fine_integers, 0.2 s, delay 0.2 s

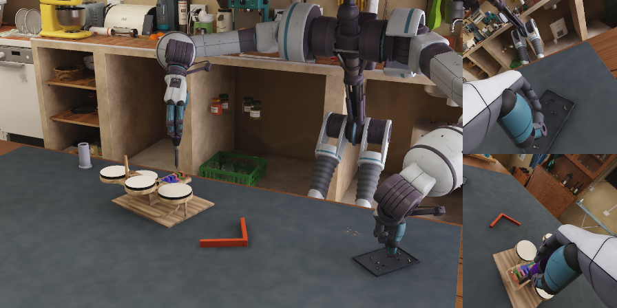R 616 -403 987, 5 -3 -100, 94 34 3, 24, tips 22 36 153, 33 79 154, 9 82 154. L 731 305 789, -4 2 -100, 91 41 -3, 0, tips 24 -45 133, 27 -72 136, 9 -54 93. Base. Camera 2017 472 1547, -84 -41 -37, -44 90 0
61616,-40337,98717,17666,25273,-19,2385,2158,3635,15281,3319,7938,15419,911,8182,15383,73095,30498,78863,-16834,-25982,53,0,2422,-4473,13300,2694,-7175,13551,897,-5391,9278,0,0,0

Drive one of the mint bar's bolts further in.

61706,-40595,98011,17662,25268,-20,894,2161,6039,14483,3193,7236,15218,844,6662,14791,73072,30485,78880,-16836,-25984,53,0,2425,-4476,13300,2693,-7175,13546,893,-5457,9216,-12,-12,1
